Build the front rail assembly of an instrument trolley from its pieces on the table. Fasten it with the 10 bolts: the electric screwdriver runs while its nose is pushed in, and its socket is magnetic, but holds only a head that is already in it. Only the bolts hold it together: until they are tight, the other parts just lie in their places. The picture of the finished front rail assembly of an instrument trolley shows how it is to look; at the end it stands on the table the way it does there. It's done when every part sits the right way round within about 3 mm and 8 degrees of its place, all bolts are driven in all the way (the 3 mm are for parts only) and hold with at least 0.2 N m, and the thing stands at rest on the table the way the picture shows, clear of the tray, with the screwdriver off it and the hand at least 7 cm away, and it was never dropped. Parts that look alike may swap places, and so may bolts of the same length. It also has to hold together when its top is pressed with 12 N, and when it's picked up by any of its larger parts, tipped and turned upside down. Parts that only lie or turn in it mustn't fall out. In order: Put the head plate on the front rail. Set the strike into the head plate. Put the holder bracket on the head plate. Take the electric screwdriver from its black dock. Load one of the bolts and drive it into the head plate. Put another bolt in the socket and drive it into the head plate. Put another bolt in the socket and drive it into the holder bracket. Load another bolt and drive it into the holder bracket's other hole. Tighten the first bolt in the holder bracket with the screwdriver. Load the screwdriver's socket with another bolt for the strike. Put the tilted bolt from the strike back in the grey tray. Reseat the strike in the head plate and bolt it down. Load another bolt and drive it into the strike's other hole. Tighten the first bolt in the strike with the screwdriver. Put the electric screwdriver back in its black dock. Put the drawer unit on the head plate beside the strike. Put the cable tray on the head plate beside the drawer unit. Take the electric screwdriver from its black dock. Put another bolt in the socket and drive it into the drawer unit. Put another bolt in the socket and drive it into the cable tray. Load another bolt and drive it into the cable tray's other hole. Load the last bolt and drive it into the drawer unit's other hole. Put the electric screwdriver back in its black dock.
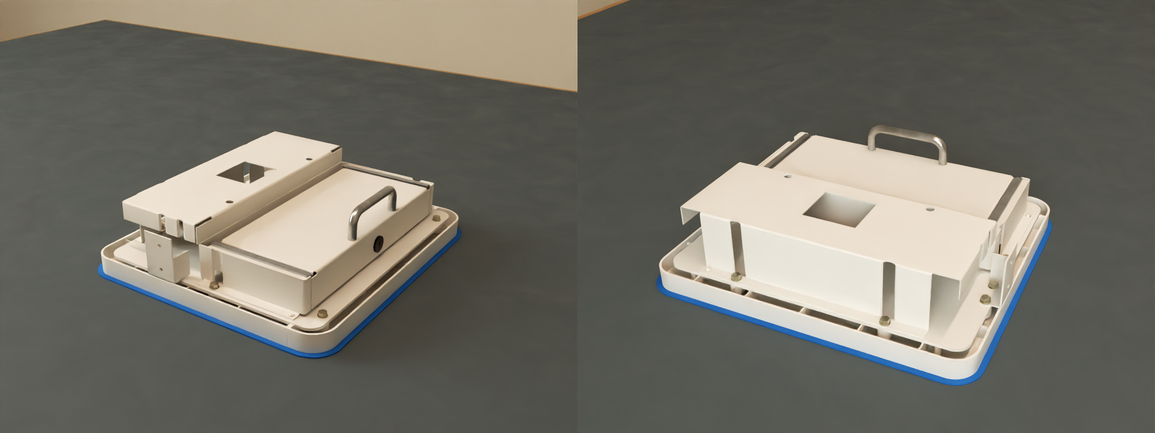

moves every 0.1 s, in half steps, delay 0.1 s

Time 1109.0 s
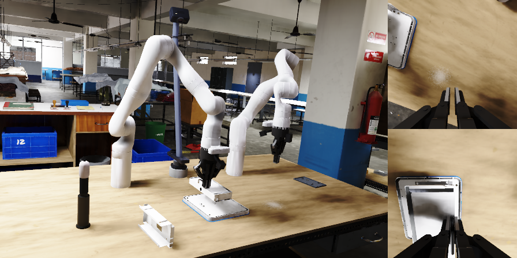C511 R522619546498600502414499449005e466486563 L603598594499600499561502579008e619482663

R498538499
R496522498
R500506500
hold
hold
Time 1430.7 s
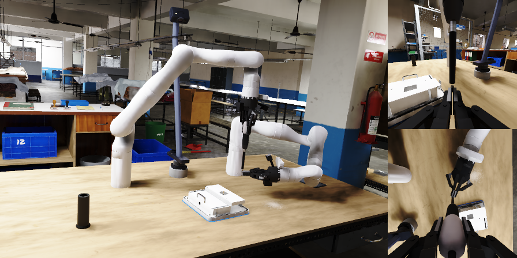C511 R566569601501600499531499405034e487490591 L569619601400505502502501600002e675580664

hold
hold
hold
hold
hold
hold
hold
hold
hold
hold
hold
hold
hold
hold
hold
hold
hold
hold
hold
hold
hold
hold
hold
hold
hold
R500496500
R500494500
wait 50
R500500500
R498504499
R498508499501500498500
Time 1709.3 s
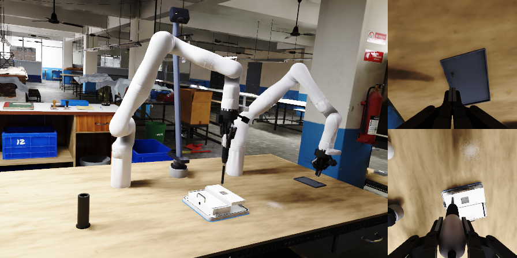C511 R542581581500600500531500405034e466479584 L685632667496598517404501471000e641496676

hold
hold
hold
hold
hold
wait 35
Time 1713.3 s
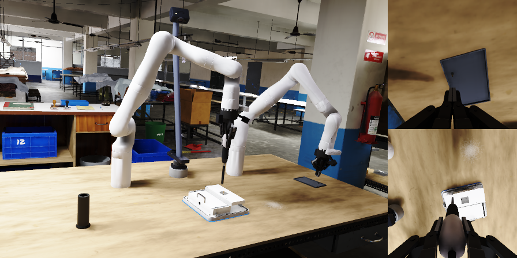C511 R542581581500600500531500405034e466479584 L685632667496598517404501471000e641496676

hold
hold
hold
hold
hold
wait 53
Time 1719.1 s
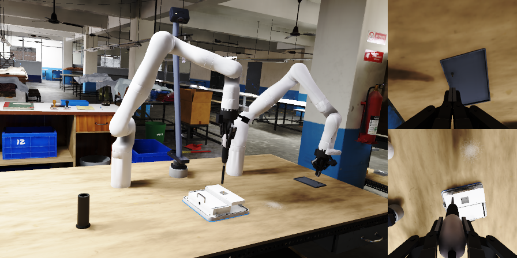C511 R542581581500600500531500405034e466479584 L685632667496598517404501471000e641496676

hold
hold
hold
hold
hold
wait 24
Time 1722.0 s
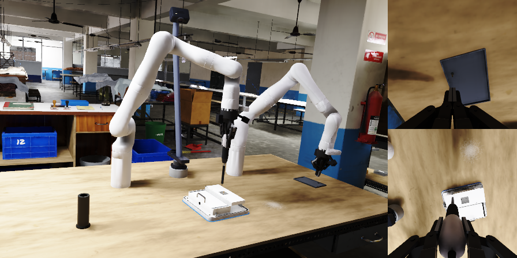C511 R542581581500600500531500405034e466479584 L685632667496598517404501471000e641496676

hold
hold
hold
hold
hold
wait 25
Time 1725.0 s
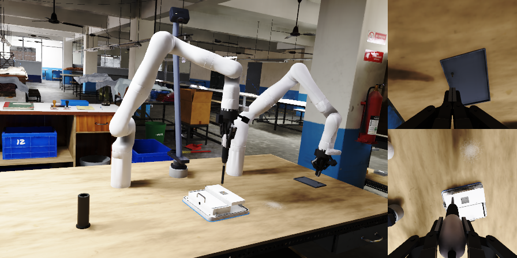C511 R542581581500600500531500405034e466479584 L685632667496598517404501471000e641496676

hold
hold
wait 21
R502498501 L500502500
R514498509 L500510500
R524498514497498501500 L499518502500502500500
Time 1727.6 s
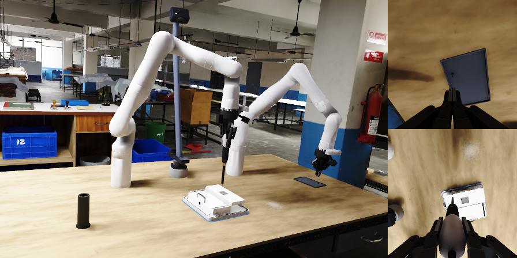C511 R542581581500600500531500405034e466479584 L685633667496598517404501471000e641496676

R524498516 L497524501
R517498510 L500524500
R509498504 L500522500
R504500502 L500518500
R500506500 L498514499
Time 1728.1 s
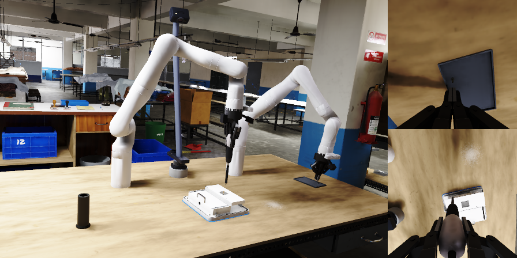C511 R547581584500600499531499405034e471481585 L685639667496598518404501472000e644498675

R500516500 L499510497
R498526499 L502504490
R500532500 L506500483
R498534499 L509500477
R498532499 L507500477
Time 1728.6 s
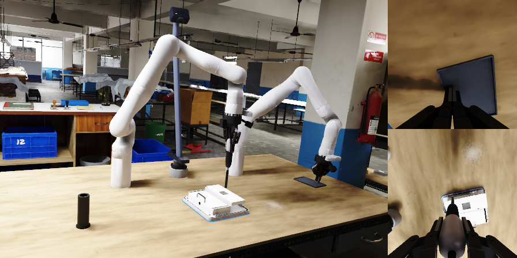C511 R547588584500600499532499405034e472482584 L685640664496598517404501472000e645500674

R496522498 L507502477
R496512498 L505498480498500499497
R499504497 L502486492493494497506
R498500499 L500472500486490493509
L500468504479484492500
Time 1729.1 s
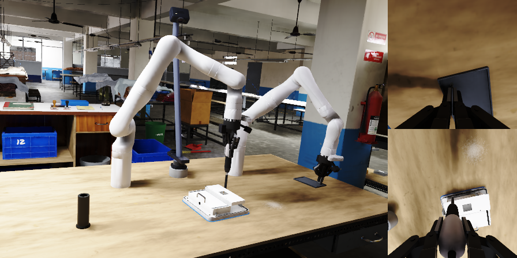C511 R546592584500600499532499405034e473483584 L686639660497599515404501470002e645500672

L499474502477484491500
L500486504485490495500
L501494503
hold
hold
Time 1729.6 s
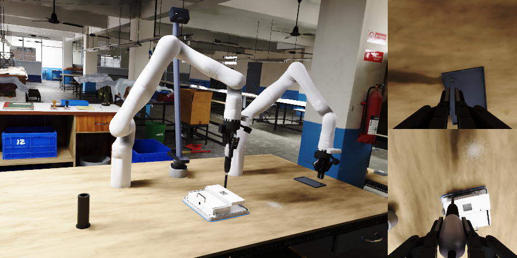C511 R546592584500600499532499405034e473483584 L686634660501600502408502461008e640495682

L500500500500498500500e494496480
hold
hold
hold
hold
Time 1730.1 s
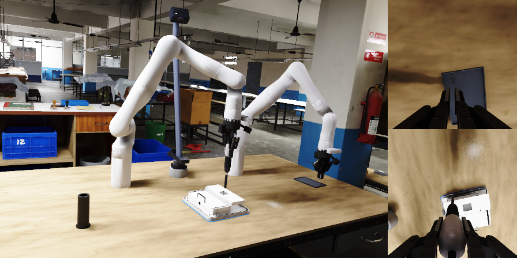C511 R546592584500600499532499405034e473483584 L686634660501600502408502460008e639494680

hold
hold
hold
hold
hold
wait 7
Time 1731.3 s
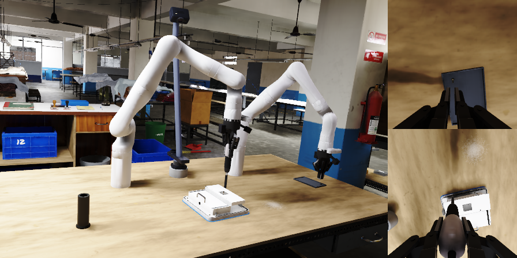C511 R546592584500600499532499405034e473483584 L686634660501600502408502460008e639494680

hold
R502502501499500502500
R502504501
hold
R500500500
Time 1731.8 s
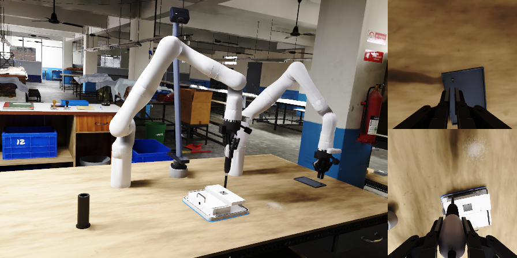C511 R546593584499600498532499405034e474483584 L686634660501600502408502460008e639494680

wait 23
R500500500
R500502500
R500504500
R500504500
R500504500
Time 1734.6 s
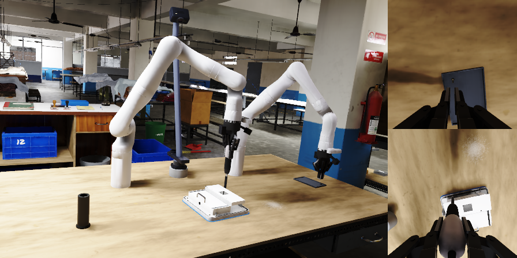C511 R546594584499600498532499405034e474483584 L686634660501600502408502460008e639494680

R500504500
hold
R500500500
hold
hold
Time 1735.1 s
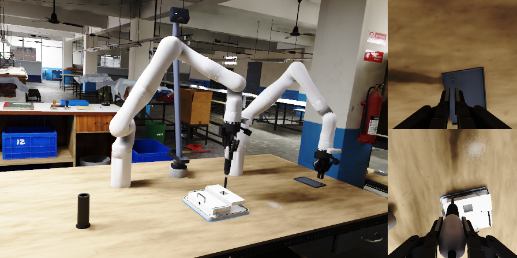C511 R546595584499600498532499405034e475484584 L686634660501600502408502460008e639494680

hold
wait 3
Re501502489
hold
hold
hold
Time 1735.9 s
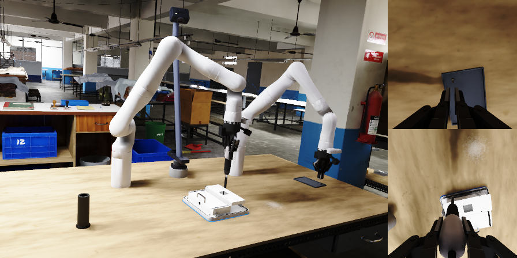C511 R546595584499600498532498405034e475484582 L686634660501600502408502460008e639494680

hold
hold
hold
hold
hold
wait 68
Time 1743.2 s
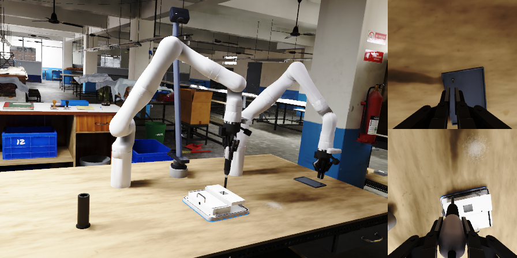C511 R546595584499600498532499405034e475484582 L686634660501600502408502460008e639494680

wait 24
R500500500
R500506500
R500510500
R500516500
R500516500
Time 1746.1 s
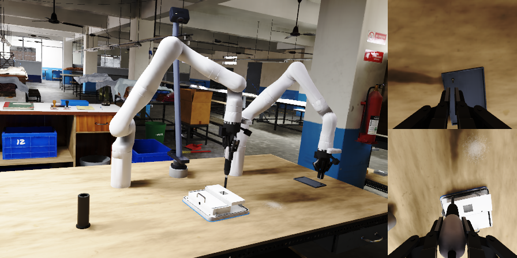C511 R546596584499600498532499405034e475484582 L686634660501600502408502460008e639494680

R498514499
hold
R498514499
hold
hold
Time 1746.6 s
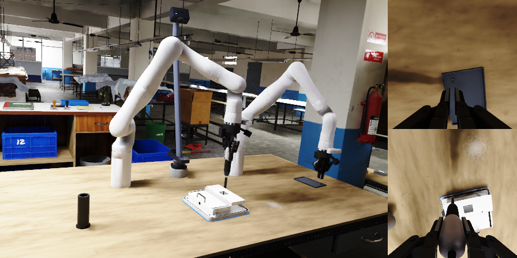C511 R546596584499600498532499405034e475484582 L686634660501600502408502460008e639494680

hold
hold
hold
hold
hold
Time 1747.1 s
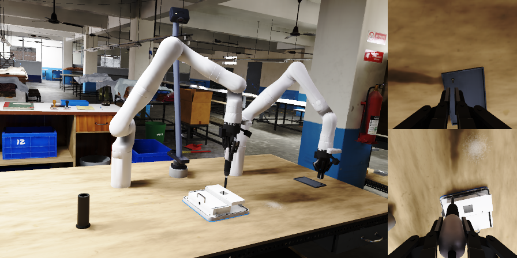C511 R546597584499600498532499405034e475484582 L686634660501600502408502460008e639494680

R498514499
hold
hold
hold
R498514499
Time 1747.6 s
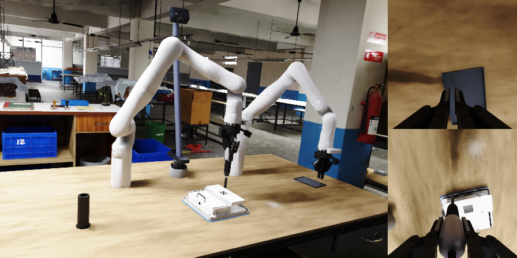C511 R546597584499600498532499405034e476484582 L686634660501600502408502460008e639494680

hold
hold
hold
hold
hold
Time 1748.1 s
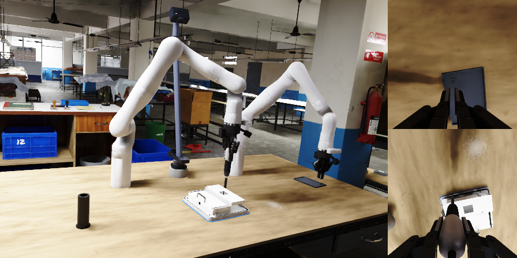C511 R546597584499600498532499405034e476484582 L686634660501600502408502460008e639494680

R498514499
hold
hold
hold
hold
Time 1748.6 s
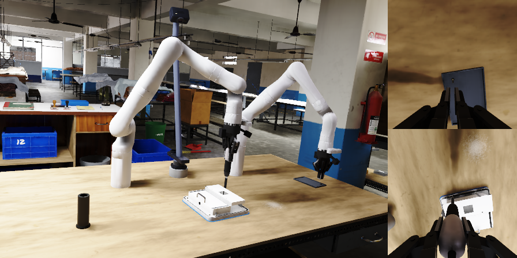C511 R546597584499600498532499405034e476484582 L686634660501600502408502460008e639494680

hold
hold
R498514499
hold
hold
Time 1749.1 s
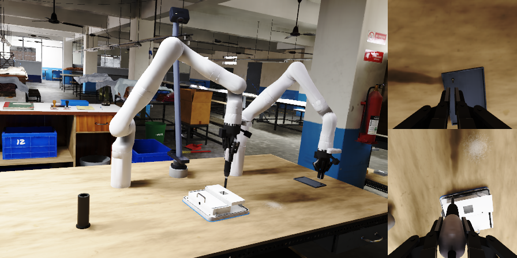C511 R546597584499600498532499405034e476485582 L686634660501600502408502460008e639494680

hold
hold
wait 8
R498510499
R498500499
R498486499
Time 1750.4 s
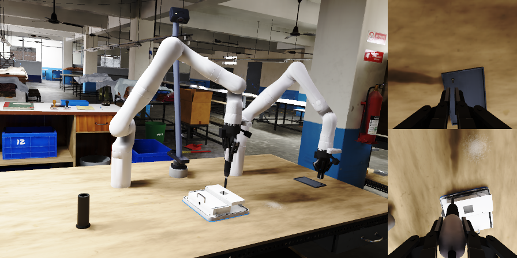C511 R546597584499600498532499405034e476485582 L686634660501600502408502460008e639494680

R500478500
R500472500
R500478500
hold
hold
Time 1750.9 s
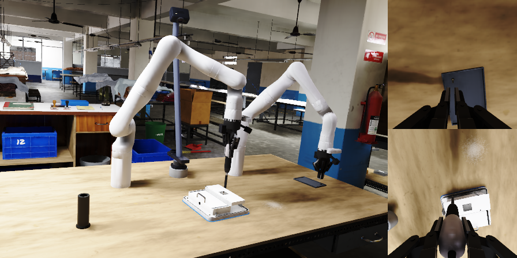C511 R546593584499600498532499405034e474483582 L686634660501600502408502460008e639494680

R500498500
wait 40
L500502500
L500508500500498500500
L497518501
L497524501500496500500
L498524499500494500500
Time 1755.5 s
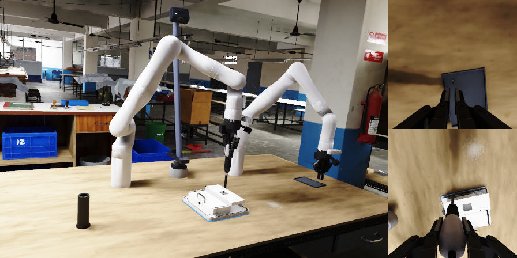C511 R546593584499600498532499405034e474483582 L686635661501600502409502459008e640495680

L500522500
L498520499
L499514502
L500508500
hold
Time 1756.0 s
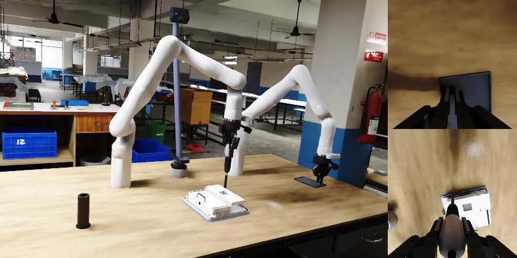C511 R546593584499600498532499405034e474483582 L686641660501600502410501457008e643498678

L500502500500500500495
hold
hold
hold
hold
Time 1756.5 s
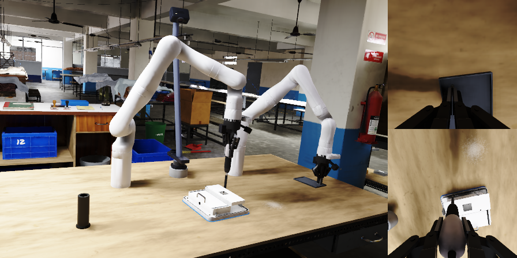C511 R546593584499600498532499405034e474483582 L686642661501600502410502457002e644498678

hold
L499502502500500500508
hold
hold
hold
hold
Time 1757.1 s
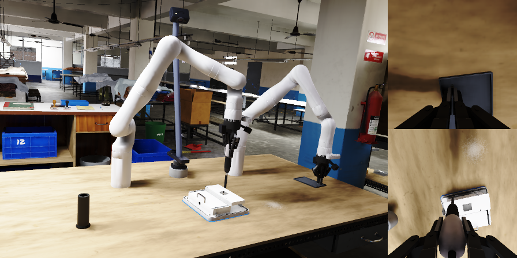C511 R546593584499600498532499405034e474483582 L686642661501600501410502457003e643498679

hold
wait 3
Le499500484
hold
hold
L500502500
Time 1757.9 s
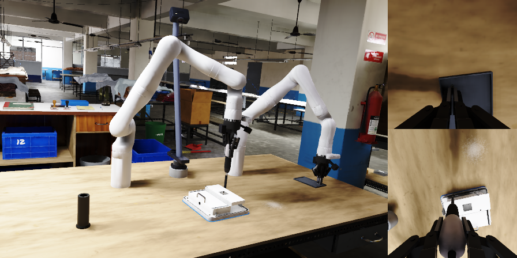C511 R546593584499600498532499405034e474483582 L686642661501600501410501457002e643498677

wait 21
L500498500
L500478500
L501450498
L502420496
L495412496501504503500
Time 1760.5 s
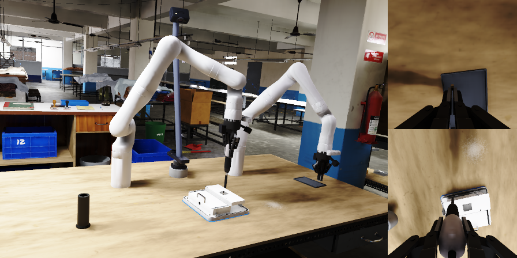C511 R546593584499600498532499405034e474483582 L686634661501600501410502457002e640495677

L478418481499514511500
L456438461499526521500
L436468448498534528500
L428490441497538530500
L424504442493540532500
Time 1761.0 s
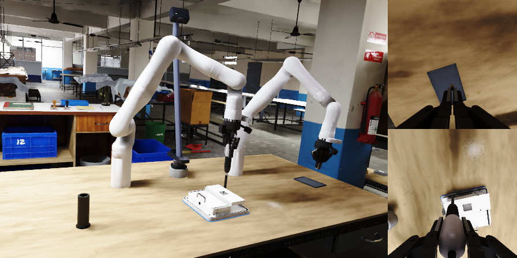C511 R546593584499600498532499405034e474483582 L676618652487599502404488476002e632488678

L424504442491542533500
L424504446489540532500
L422504445486540533500
L423504448485538533500
L420504449482536533500
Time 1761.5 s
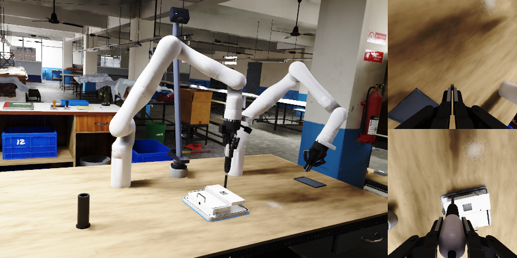C511 R546593584499600498532499405034e474483582 L655619638460592503409460514002e640495675

L419504451480534533500
L420502453478534532500
L420502455476534533500
L421500456476532533500
L420500458474528532500e546560496
